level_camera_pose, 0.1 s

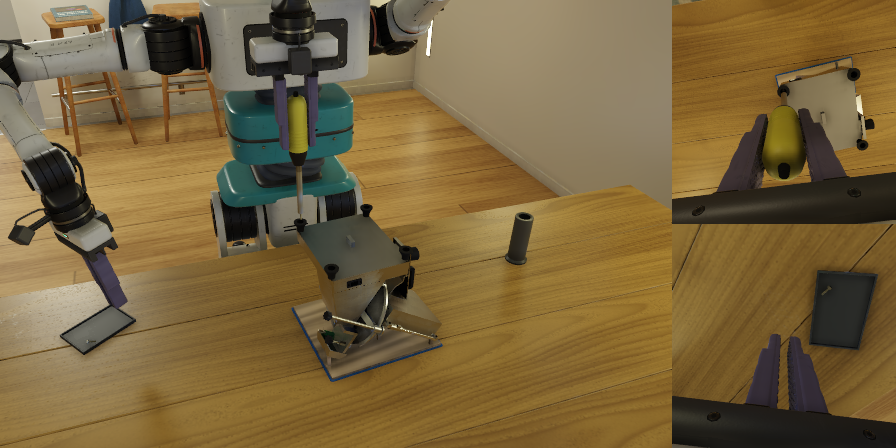R -390 651 785, 19 98 2, -73 13 67, 9. L -63 385 877, 1 100 0, 95 0 31, 34. Base. Camera 753, 0 53 85, 100 0 0
R403663446519598502427513567009 L484596469501600500595500531034 B500500500

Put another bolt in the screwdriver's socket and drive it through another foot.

R396668445521598497451513586010 L484596469501600500595500531024
